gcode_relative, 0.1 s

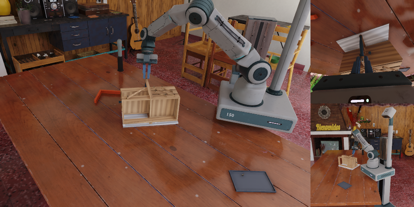R 73 -532 172, 42 11 -90, -23 97 2, 11. Base. Camera 1136 -188 679, -83 -22 -52, -28 96 4

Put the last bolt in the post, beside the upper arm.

G91 G1 X0.1 Y-0.2 Z5.6
